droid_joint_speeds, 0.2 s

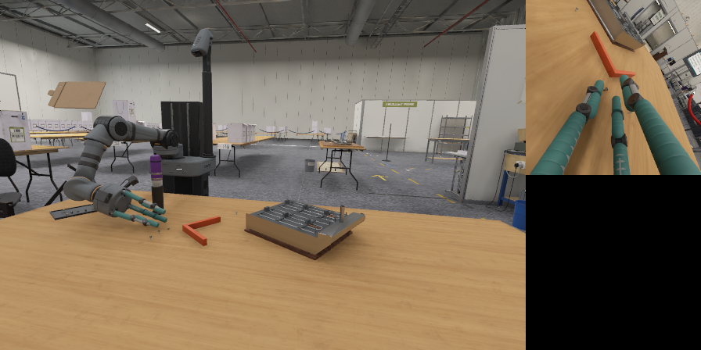R joints -23 30 72 81 48 95 -92, 626 293 795, 1 96 -27, 0 27 96, 34. Torso joints 632. Base. Camera 1300 749 1086, -96 -18 -19, -19 98 2

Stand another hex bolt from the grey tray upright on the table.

[0.01, 0.01, -0.05, 0.04, -0.03, 0.02, 0.01, 0.73, 0.000, 0.000, 0.000, 0.00]
